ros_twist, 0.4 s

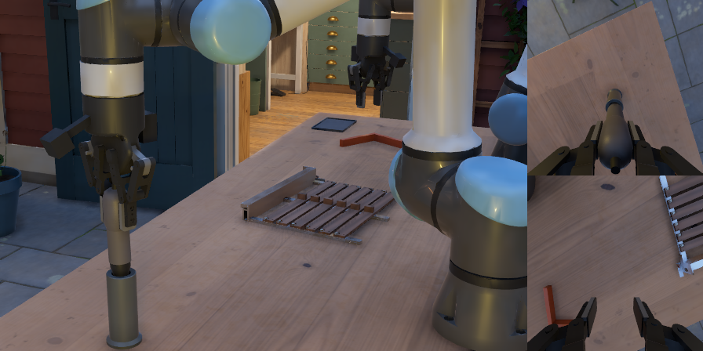R 416 -312 170, 0 1 -100, 51 86 1, 50. L 512 649 190, 0 2 -100, 92 -39 -1, 34. Camera 13 1418 513, 35 -89 -29, -93 -37 1

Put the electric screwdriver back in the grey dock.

right_twist: {linear: {x: 0.000, y: 0.000, z: 0.000}, angular: {x: 0.00, y: 0.00, z: 0.00}}
right_gripper: {position: 0.050}
left_twist: {linear: {x: 0.000, y: 0.001, z: -0.015}, angular: {x: 0.00, y: 0.00, z: 0.00}}
left_gripper: {position: 0.062}
